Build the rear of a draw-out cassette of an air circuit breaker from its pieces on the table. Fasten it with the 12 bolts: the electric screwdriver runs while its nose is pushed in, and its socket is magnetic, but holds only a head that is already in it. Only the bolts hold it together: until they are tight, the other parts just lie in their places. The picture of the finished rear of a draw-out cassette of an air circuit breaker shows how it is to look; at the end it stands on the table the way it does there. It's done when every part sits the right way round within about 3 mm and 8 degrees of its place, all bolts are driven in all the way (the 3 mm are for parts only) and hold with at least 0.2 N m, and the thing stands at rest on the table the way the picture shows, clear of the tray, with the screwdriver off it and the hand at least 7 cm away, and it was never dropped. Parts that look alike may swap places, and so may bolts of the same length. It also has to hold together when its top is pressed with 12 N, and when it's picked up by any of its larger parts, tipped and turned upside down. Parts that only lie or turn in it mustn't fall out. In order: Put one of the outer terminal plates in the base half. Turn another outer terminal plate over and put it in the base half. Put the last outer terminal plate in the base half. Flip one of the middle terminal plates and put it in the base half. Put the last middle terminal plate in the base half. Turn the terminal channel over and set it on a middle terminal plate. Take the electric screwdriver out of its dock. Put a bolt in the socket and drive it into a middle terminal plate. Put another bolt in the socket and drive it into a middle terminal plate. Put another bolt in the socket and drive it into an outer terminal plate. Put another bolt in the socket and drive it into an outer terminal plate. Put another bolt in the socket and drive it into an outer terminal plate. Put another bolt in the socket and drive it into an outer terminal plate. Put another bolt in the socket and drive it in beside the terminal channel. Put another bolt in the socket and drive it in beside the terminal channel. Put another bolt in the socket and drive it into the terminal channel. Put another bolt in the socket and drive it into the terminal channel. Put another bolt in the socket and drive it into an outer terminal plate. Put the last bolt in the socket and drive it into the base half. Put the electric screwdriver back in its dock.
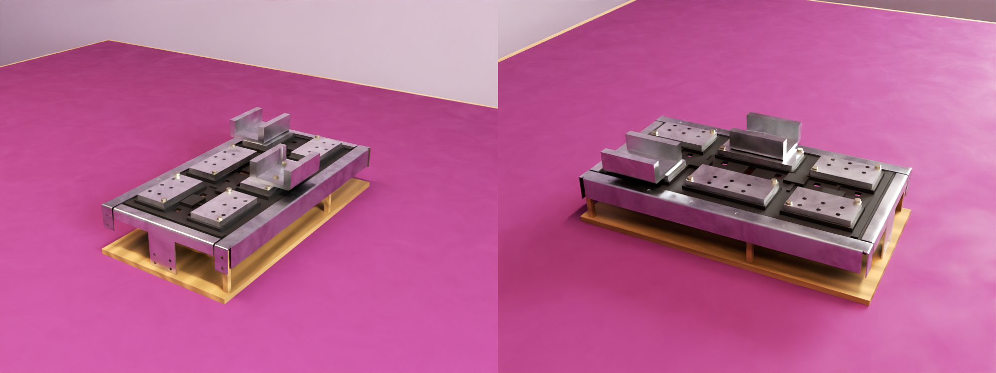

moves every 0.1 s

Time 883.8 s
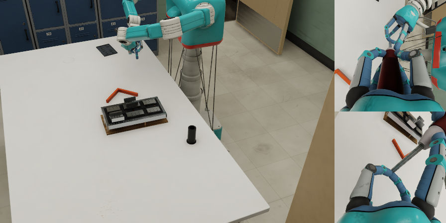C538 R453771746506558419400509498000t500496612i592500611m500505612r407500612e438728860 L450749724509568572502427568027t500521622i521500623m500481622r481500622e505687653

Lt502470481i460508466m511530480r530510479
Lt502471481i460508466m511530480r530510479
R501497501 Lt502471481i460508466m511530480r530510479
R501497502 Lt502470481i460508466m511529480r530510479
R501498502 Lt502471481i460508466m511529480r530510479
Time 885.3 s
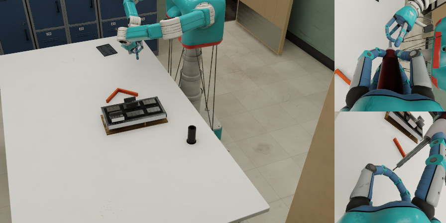C538 R453773749507557418400509498000t500496611i592500611m500505611r407500612e440729863 L450749724509568573502427568027t500521622i521500623m500481622r481500622e505687653

Lt502471481i460508466m511529480r530510479
Lt502471481i460508466m511529480r530510479
Lt502471481i460508466m511529480r530510479
Lt502470481i460508466m511529480r530510479
Lt502470481i460508466m511529480r530510479
Lt502471481i460508466m511529480r530510479
Lt502471481i460508466m511529480r530510479
Lt502471481i460508466m511529480r530510479
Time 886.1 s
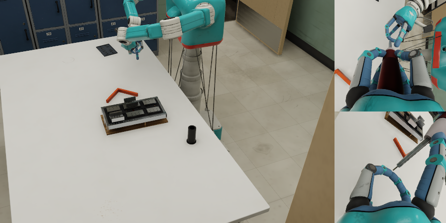C538 R453773749507557418400509498000t500496611i592500611m500505611r407500612e440730863 L450749724509568573502427568027t500521622i521500623m500481622r481500622e505687653

Lt502470481i460508466m511529480r530510479
Lt502470481i460508466m511529480r530510479
Lt502471481i460508466m511529480r530510479
Lt502471481i460508466m511529480r530510479
Lt502471481i460508466m511529480r530510479
Lt502470481i460508466m511529480r530510479
Lt502470481i460508466m511529480r530510479
Lt502471481i460508466m511529480r530510479
Lt502471481i460508466m511529480r530510479
Lt502471481i460508466m511529480r530510479
Lt502470481i460508466m511529480r530510479
Lt502470481i460508466m511529480r530510479
Lt502471481i460508466m511529480r530510479
Lt502471481i460508466m511529480r530510479
Lt502471481i460508466m511529480r530510479
Lt502470481i460508466m511529480r530510479
Lt502470481i460508466m511529480r530510479
Lt502471481i460508466m511529480r530510479
Lt502471481i460508466m511530480r530510479
Lt502471481i460508466m511529480r530510479
Lt502470481i460508466m511529480r530510479
Lt502470481i460508466m511529480r530510479
Lt502471481i460508466m511529480r530510479
Lt502471481i460508466m511530480r530510479
Lt502471481i460508466m511529480r530510479
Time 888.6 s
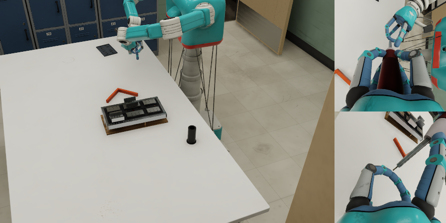C538 R453773749507557418400509498000t500496611i592500611m500505611r407500612e440730863 L450749724509568573502427568027t500521622i521500623m500481622r481500622e505687653

Lt502470481i460508466m511529480r530510479
Rr500500499 Lt502470481i460508466m511529480r530510479
R501497502t500501499i501500500m500499499r499500499 L501496499t502471481i460508466m511529480r530510479
R500496504t500500499i502500499r497500498 L501495497t502471481i460508466m511530480r530510479
R498496509501500501500t500493500i503500498m500506500r496500497 L502493492499499500500t502471481i460508466m511529480r530510479
R495495515503501501500t500496500i502500498m500502500 L502492485497498499500t502470481i460508466m511529480r530510479
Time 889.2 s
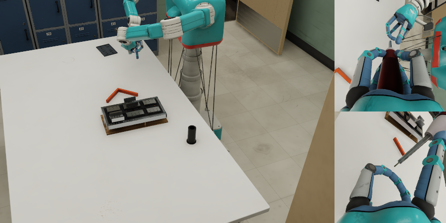C538 R453773751506558418400509498000t500495611i595500610m500505611r405500609e440728865 L450748723509569572501427569027t500521622i521500623m500481622r481500622e506686652

R490496522505501500500t500492500m500508500 L504492476494497497500t502470481i460508466m511529480r530510479e510487496
R484498528508500500500 L507493468492494496500t502471481i460508466m511529480r530510479
R480500533511500500500i503500497 L509495462490492495500t502471481i460508466m511530480r530510479
R477501535512501500500 L511497458488491494500t502471481i460508466m511529480r530510479
R475501536513501500500i503500497e498463513 L511497456487490494500t502470481i460508466m511529480r530510479e519484496
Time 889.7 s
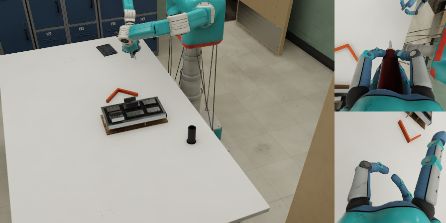C538 R443773767505570429400509501012t500487611i594500610m500513611r404500609e438713874 L454747704507579561487440579027t500521622i521500623m500481622r481500622e514680649

R474503537513501501500i503500497 L512498457487490494500t502470481i460508466m511529480r530510479
R474503537513501501500i502500498 L511498456487489495500t502471481i460508466m511529480r530510479
R475503537514501500500 L510498455487489495500t502471481i460508466m511529480r530510479
R475503537514501500500 L510497455488489496500t502471481i460508466m511529480r530510479
R474503537513501500500 L510497456488489496500t502470481i460508466m511529480r530510479e515492497
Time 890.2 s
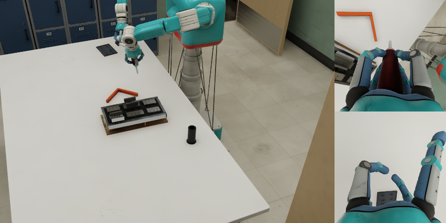C538 R429776788503586448400507505013t500487611i594500611m500513611r404500609e439701880 L459747679504591542465462586027t500521622i521500623m500481622r481500622e524674646

R474504536513501501500i502500498 L510498456487488497500t502470481i460508466m511529480r530510479
R475506536513501501500 L510498456487488498500t502471481i460508466m511529480r530510479
R476509535513501501500 L510498457488488498500t502471481i460508466m511529480r530510479
R476511534513501501500i502500498 L510499457488488498500t502471481i460508466m511529480r530510479
R476513534512501501500e499498497 L510498457488488499500t502471481i460508466m511529480r530510479e510496499
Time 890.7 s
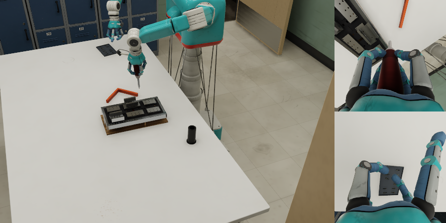C538 R415781808502595470400505509013t500487611i593500612m500513611r404500609e440698883 L464748654501598521444484581026t500521622i521500623m500481622r481500622e532672645

R476514533512501501500 L510496458488488500500t502471481i460508466m511529480r530510479
R475513532512501501500i502500498 L509495461489489500500t502471481i460508466m511529480r530510479
R476513533512501501500 L508497466490490500500t502471481i460508466m511529480r530510479
R479512530511501501500i502500498 L506498475493493501500t502471481i460508466m511529480r530510479
R483511526510501501500i502500498 L505498485496496501500t502471481i460508466m511529480r530510479
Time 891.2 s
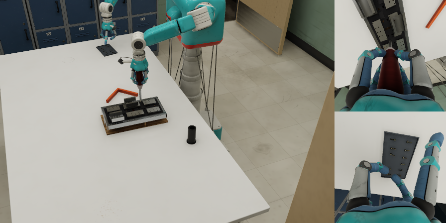C538 R402790826501600492401502511013t500487611i591500613m500513611r404500609e439700881 L467748634499600503430497571026t500521622i521500623m500481622r481500622e536672644

R488508519507501501500 L504498492497498500500t502471481i460508466m511529480r530510479
R492505513505501501500 Lt502471481i460508466m511529480r530510479
R496502507 Lt502471481i460508466m511529480r530510479
Lt502471481i460508466m511529480r530510479
R501498501 Lt502471481i460508466m511529480r530510479
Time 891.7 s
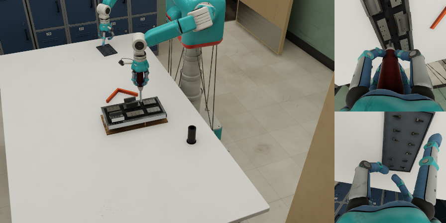C538 R398793832500600500401500512013t500487611i590500614m500513611r404500609e439702879 L468748632499600500428499570026t500521622i521500623m500481622r481500622e537672644

Lt502471481i460508466m511529480r530510479
Lt502471481i460508466m511529480r530510479
Lt502471481i460508466m511529480r530510479
Lt502471481i460508466m511529480r530510479
Lt502471481i460508466m511529480r530510479
Lt502471481i460508466m511529480r530510479
Lt502471481i460508466m511529480r530510479
Lt502471481i460508466m511529480r530510479
Lt502471482i460508466m511529481r530510479
Lt502471482i460508466m511529481r530510479
Lt502471481i460508466m511529480r530510479
Lt502471481i460508466m511529480r530510479
Lt502471481i460508466m511529480r530510479
Lt502471481i460508466m511529480r530510479
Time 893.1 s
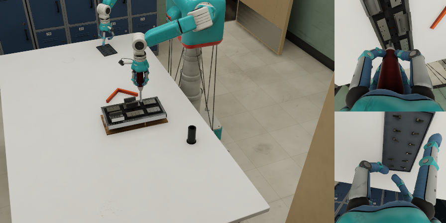C538 R398793832500600500401500512013t500487611i590500614m500513611r404500609e439701879 L468748632499600500428499570026t500521622i521500623m500481622r481500622e537672644

Lt502471481i460508466m511529480r530510479
Lt502471482i460508466m511529481r530510479
Lt502471482i460508466m511529481r530510479
Lt502471481i460508466m511529480r530510479
Lt502471481i460508466m511529480r530510479
Lt502471481i460508466m511529480r530510479
Lt502471481i460508466m511529480r530510479
Lt502471482i460508466m511529481r530510479
Lt502471482i460508466m511529481r530510479
Lt502471481i460508466m511529480r530510479
Lt502471481i460508466m511529480r530510479
Lt502471481i460508466m511529480r530510479
Lt502471481i460508466m511529480r530510479
Lt502471482i460508466m511529481r530510479
Lt502471482i460508466m511529481r530510479
Lt502471481i460508466m511529480r530510479
Lt502471481i460508466m511529480r530510479
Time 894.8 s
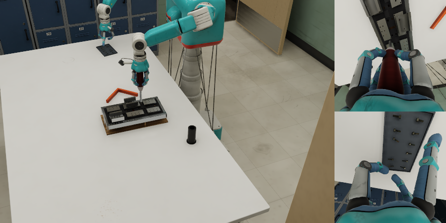C538 R398793832500600500401500512013t500487611i590500614m500513611r404500609e439701879 L468748632499600500428499570026t500521622i521500623m500481622r481500622e537672644

Lt502471481i460508466m511529480r530510479
Lt502471482i460508466m511529481r530510479
Lt502471482i460508466m511529481r530510479
Lt502471481i460508466m511529480r530510479
Lt502471481i460508466m511529480r530510479
Lt502471481i460508466m511529480r530510479
Lt502471482i460508466m511529481r530510479
Lt502471482i460508466m511529481r530510479
Lt502471481i460508466m511529480r530510479
Lt502471481i460508466m511529480r530510479
Lt502471481i460508466m511529480r530510479
Lt502471482i460508466m511529481r530510479
Lt502471482i460508466m511529481r530510479
Lt502471481i460508466m511529480r530510479
Lt502471481i460508466m511529481r530510479
Lt502471481i460508466m511529480r530510479
Lt502471481i460508466m511529480r530510479
Lt502471482i460508466m511529481r530510479
Lt502471482i460508466m511529481r530510479
Lt502471481i460508466m511529480r530510479
Lt502471481i460508466m511529481r530510479
Lt502471481i460508466m511529481r530510479
Lt502471481i460508466m511529480r530510479
Lt502471481i460508466m511529480r530510479
